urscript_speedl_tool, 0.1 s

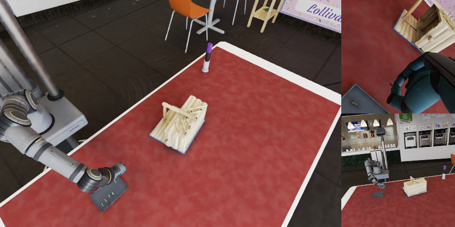R -215 867 331, -7 100 3, 67 2 74, 0, tips 15 34 90, 16 45 91, 5 36 58. Base. Camera 946, 1 79 61, 100 -1 0

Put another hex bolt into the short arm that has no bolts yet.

speedl(in_tool([-0.033, 0.104, -0.060, 0.01, -0.29, -0.07]), a=5)
rq_move(253)
set_thumb([0.000, 0.000, 0.000])
set_index([0.000, 0.000, 0.000])
set_middle([0.000, 0.000, 0.000])
set_base([0.000, 0.000, 0.00])
